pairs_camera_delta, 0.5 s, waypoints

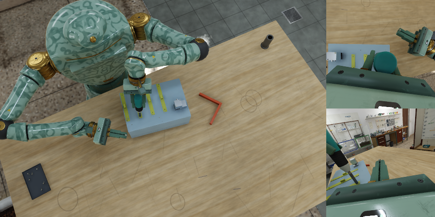R -170 117 1182, 98 17 -3, -17 94 -31, 2. L -104 -17 1156, -1 76 65, -100 3 -6, 33. Base. Camera 1384, 0 -32 -95

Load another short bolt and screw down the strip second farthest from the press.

R: position x=+0 y=+0 z=+0 grip=-2 | L: position x=+0 y=-1 z=+1 rotation rx=+0.5 ry=-0.1 rz=+0.1 grip=-32 | base forward=+0 left=+0 turn_left=+0.0
